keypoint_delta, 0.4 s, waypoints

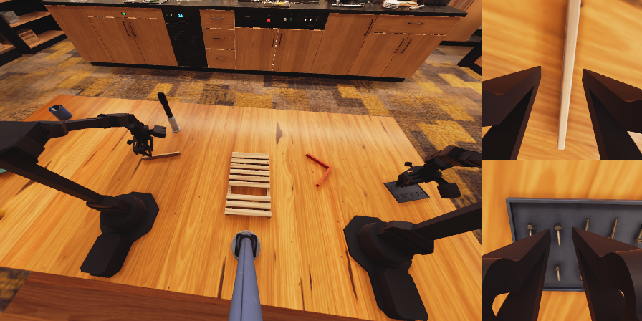R 700 632 327, 0 100 1, 97 0 24, 17. L -431 602 485, 0 100 0, -19 0 98, 32. Camera 659, 0 81 59, 100 0 0

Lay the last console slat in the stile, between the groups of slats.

R500500500496500499504500501 L517528502499500499499500499
